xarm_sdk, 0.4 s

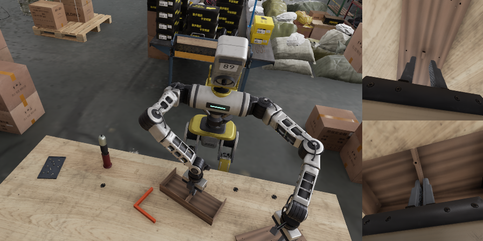R 404 -43 49, 0 0 -100, 39 92 0, 4. L 539 351 75, 0 0 -100, -88 -48 0, 30. Base. Camera 1078 -28 1077, -75 -12 -65, -21 97 7
right.set_servo_cartesian([403.7, -42.6, 48.6, 179.9, -0.2, 157.1])
right.set_gripper_position(34)
left.set_servo_cartesian([538.7, 350.9, 74.5, 179.8, -0.2, -61.1])
left.set_gripper_position(230)
base.move(0.0, 0.0, 0.0)

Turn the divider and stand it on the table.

right.set_servo_cartesian([403.7, -42.6, 48.5, 179.8, -0.1, 157.1])
right.set_gripper_position(235)
left.set_servo_cartesian([537.6, 351.0, 59.6, 179.8, -0.2, -61.2])
base.move(-0.1, 0.0, 0.0)
